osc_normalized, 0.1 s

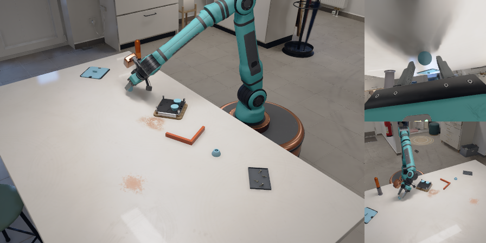R 773 -24 799, 40 -55 -74, 81 59 0, 55. Base. Camera 948 1628 1691, -22 -79 -57, -96 27 0

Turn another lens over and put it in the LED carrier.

[-0.003, 0.004, -0.003, -0.040, -0.031, 0.001, -0.01, 0.000, 0.000, 0.000]
